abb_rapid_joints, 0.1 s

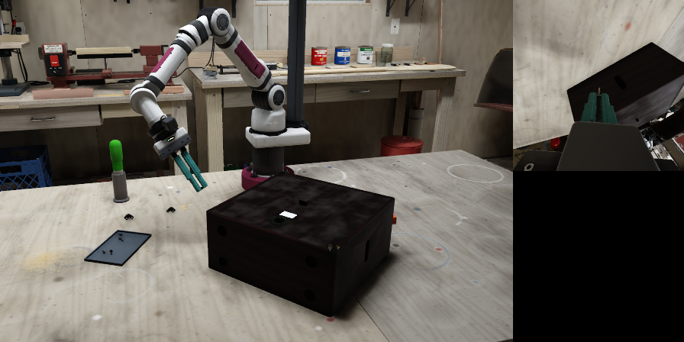R joints 59 38 95 14 80 69, 310 -259 146, 36 47 -81, -23 88 41, 6. Camera 1333 -389 553, -91 24 -34, 26 97 0
MoveAbsJ [59.3,37.6,94.9,13.9,79.6,69.2], vmax, fine, tool0;
g_MoveTo 6.0;

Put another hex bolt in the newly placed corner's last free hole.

MoveAbsJ [59.1,37.0,100.3,15.4,88.4,46.4], vmax, fine, tool0;
g_MoveTo 0.0;
